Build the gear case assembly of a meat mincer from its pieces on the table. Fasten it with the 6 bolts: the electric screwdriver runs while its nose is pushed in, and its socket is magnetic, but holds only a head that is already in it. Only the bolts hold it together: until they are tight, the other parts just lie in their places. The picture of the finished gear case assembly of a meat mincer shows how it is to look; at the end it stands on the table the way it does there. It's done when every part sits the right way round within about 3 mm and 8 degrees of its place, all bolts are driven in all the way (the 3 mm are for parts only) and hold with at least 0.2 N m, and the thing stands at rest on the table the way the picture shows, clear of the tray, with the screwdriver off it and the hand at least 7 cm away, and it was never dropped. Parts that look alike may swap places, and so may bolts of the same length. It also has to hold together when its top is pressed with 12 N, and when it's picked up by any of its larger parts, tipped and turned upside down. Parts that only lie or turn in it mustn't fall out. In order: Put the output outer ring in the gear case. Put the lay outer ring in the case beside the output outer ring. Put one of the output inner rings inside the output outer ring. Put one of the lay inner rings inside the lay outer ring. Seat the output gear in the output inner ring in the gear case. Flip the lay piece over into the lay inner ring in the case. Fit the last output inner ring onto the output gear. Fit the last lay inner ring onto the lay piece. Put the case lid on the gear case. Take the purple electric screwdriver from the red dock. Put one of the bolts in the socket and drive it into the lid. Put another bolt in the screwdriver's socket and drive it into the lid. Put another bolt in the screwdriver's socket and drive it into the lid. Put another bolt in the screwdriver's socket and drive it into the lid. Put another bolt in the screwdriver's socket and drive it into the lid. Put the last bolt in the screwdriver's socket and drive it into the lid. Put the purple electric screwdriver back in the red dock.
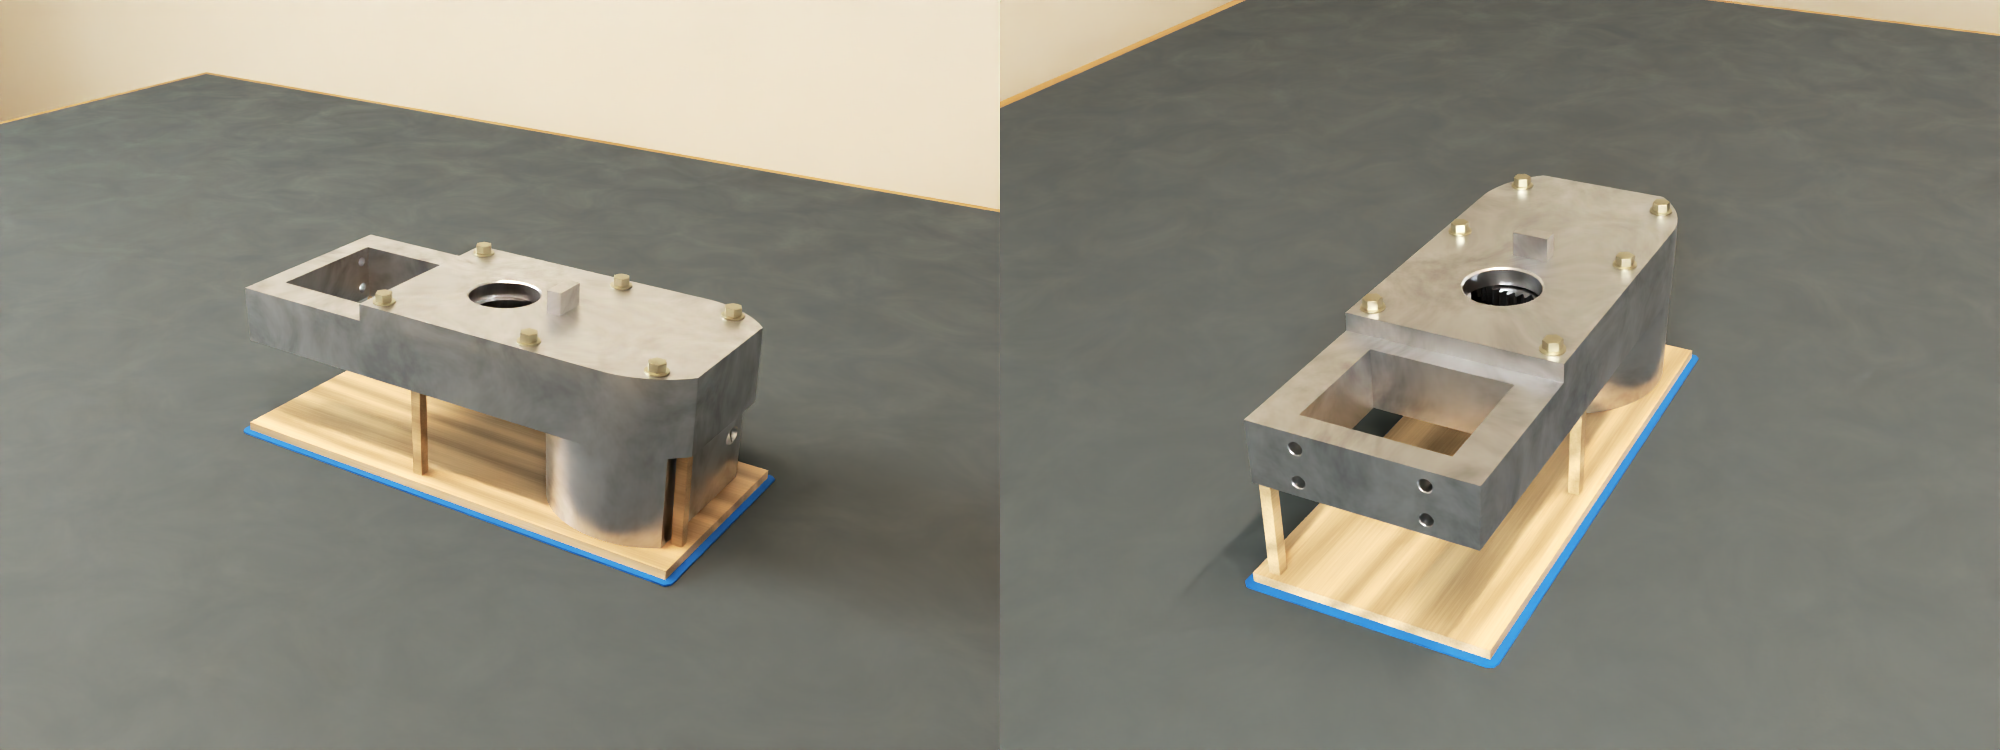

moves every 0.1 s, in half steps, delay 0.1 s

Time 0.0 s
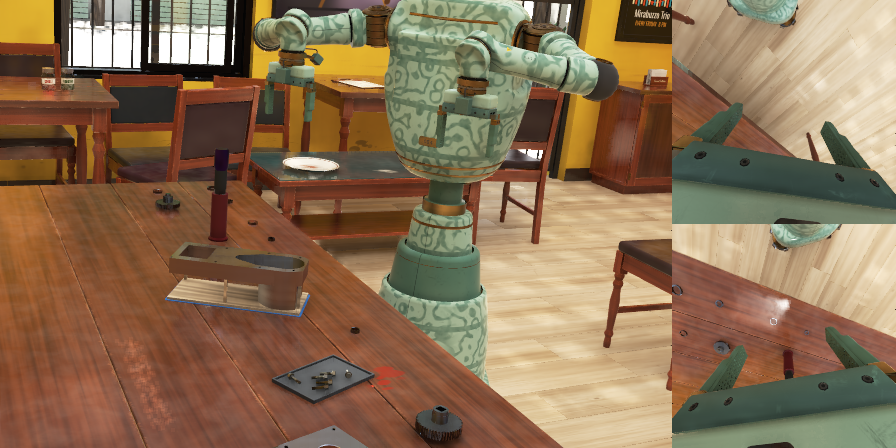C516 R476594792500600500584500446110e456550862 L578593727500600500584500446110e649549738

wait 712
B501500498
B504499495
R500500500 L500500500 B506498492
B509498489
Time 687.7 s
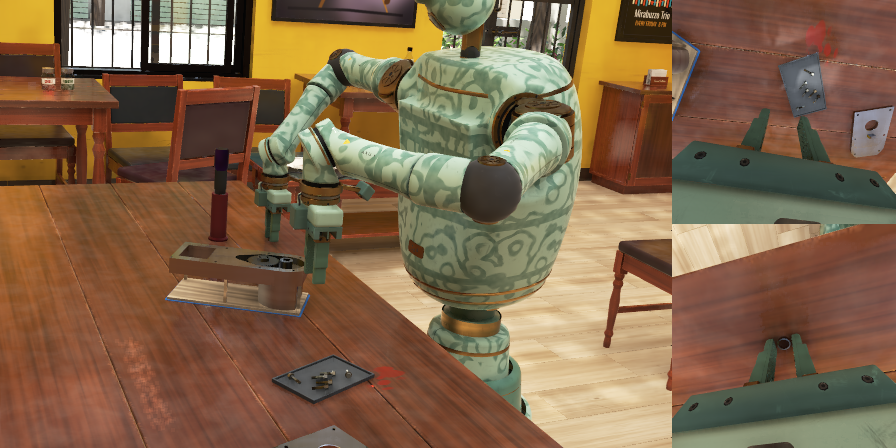C516 R472663757500600500541500409020e509560797 L500623588500600500529500404040e558570546

R502498499500500500497
hold
R501500502501500502497
R501500502
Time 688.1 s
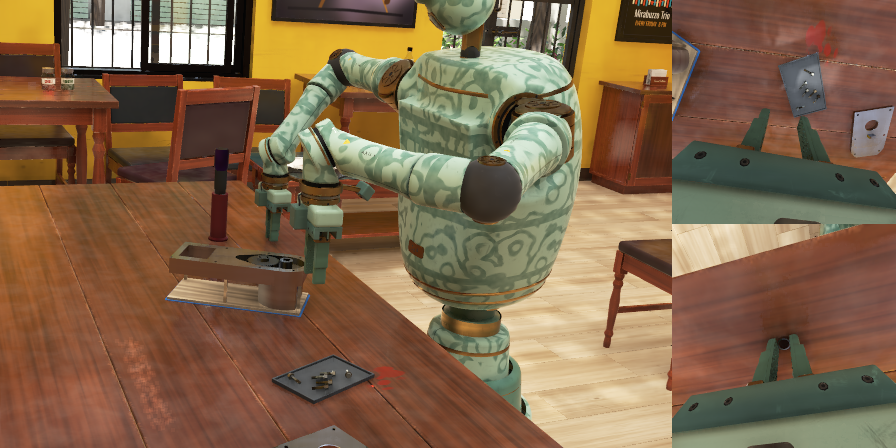C516 R472663757500600500541500409017e509560797 L500623588500600500529500404040e558570546

R500500500500500500500
R500498500500500500496
R500500500500500500509
hold
hold
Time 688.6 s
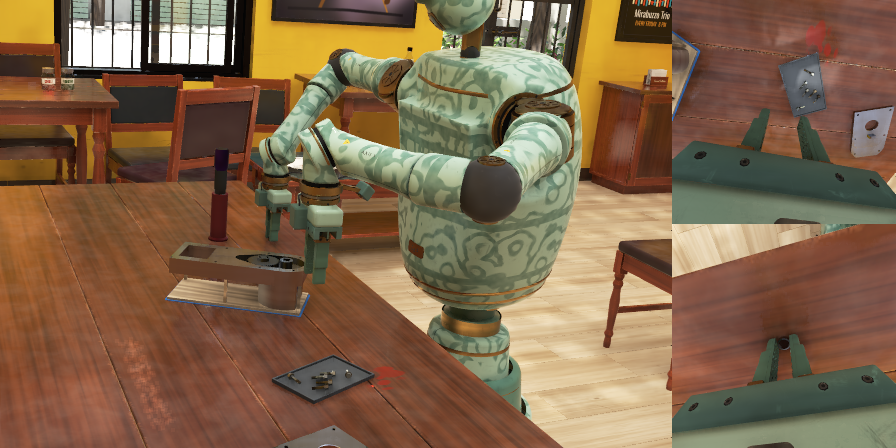C516 R472663757500600500541500409017e509560797 L500623588500600500529500404040e558570546

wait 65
R500498500500500500490
R500494500
R500488500
R501476493
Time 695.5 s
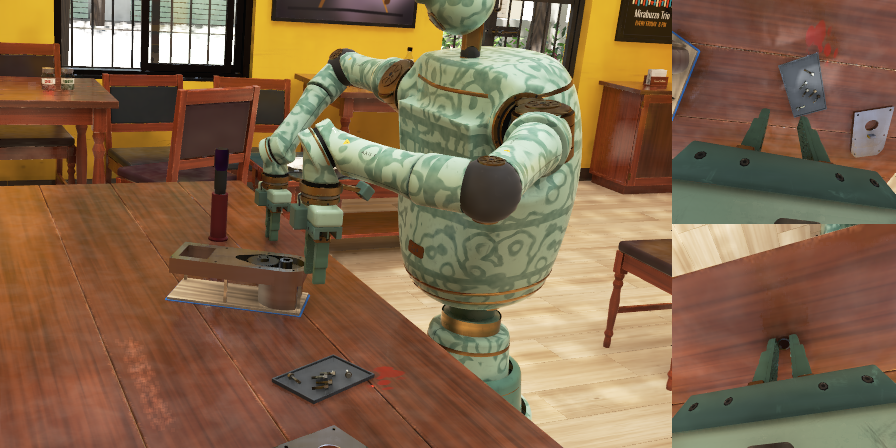C516 R472662757500600500541500409016e509560797 L500623588500600500529500404040e558570546

R501466481
R501456463
R499448444
R500446425
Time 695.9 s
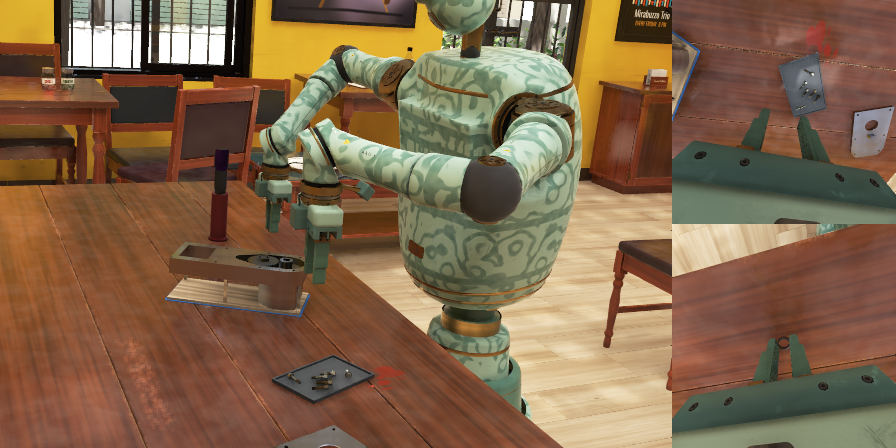C516 R472655752500600500541500409016e510558798 L500623588500600500529500404040e558570546

R499448414
R500452407
R499456405
R501460402
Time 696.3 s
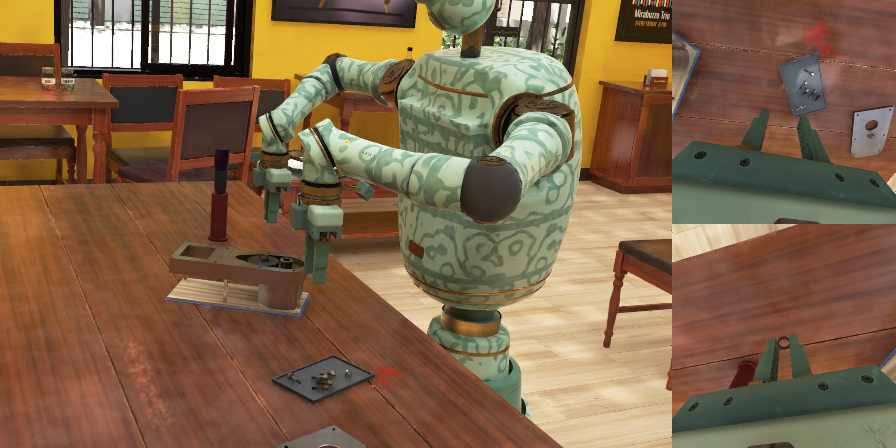C516 R472644734500600500541500409016e505564795 L500623588500600500529500404040e558570546

R500464400
R500466400e432552437
R498468396
R499472398
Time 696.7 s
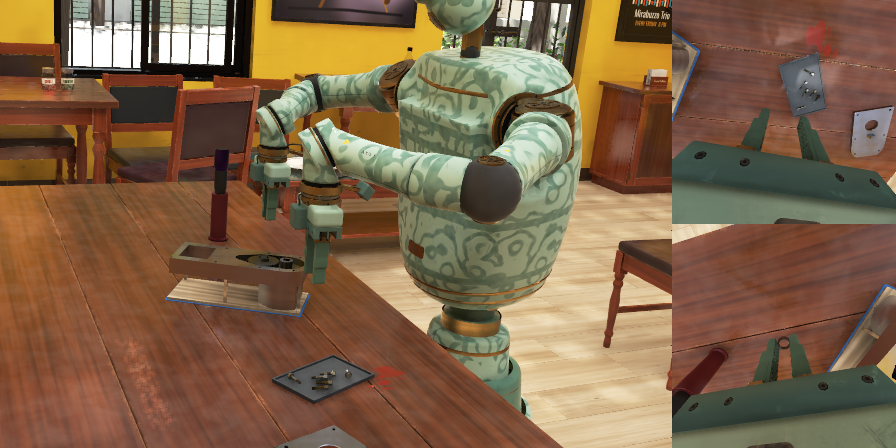C516 R472636713500600500541500409016e492576785 L500623588500600500529500404040e558570546

R500476400
R499480398
R499482398
R498486396
